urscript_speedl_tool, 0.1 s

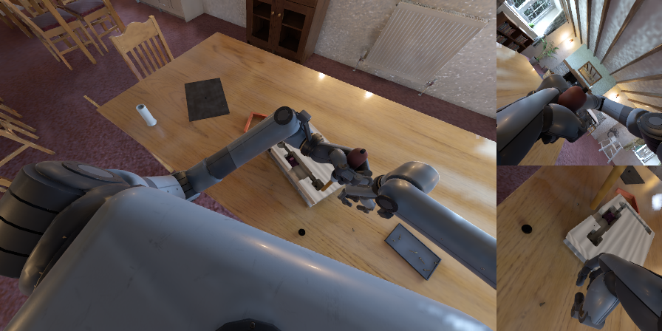R 367 581 146, 31 88 -35, -55 47 69, 3, tips 17 33 107, 25 60 109, 6 44 75, -13 40 67. L 234 339 119, 7 -3 -100, -100 3 -7, 0, tips 38 -57 105, 24 -36 71, 6 -35 70, -12 -31 66. Base. Head 21 62. Camera 649, 0 88 47, 100 0 0

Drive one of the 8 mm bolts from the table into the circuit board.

speedl(in_tool([0.048, -0.033, 0.003, -0.33, 0.37, -0.36]), a=5) # right
rq_move(248) # right
set_thumb([0.000, 0.000, 0.000]) # right
set_index([0.000, 0.000, 0.000]) # right
set_middle([0.000, 0.000, 0.000]) # right
set_ring([0.000, 0.000, 0.000]) # right
speedl(in_tool([0.000, 0.000, 0.000, 0.00, 0.00, 0.00]), a=5) # left
rq_move(255) # left
set_thumb([0.000, 0.000, 0.000]) # left
set_index([0.000, 0.000, 0.000]) # left
set_middle([0.000, 0.000, 0.000]) # left
set_ring([0.000, 0.000, 0.000]) # left
set_base([0.000, 0.000, 0.00])
set_head([0.00, 0.00])
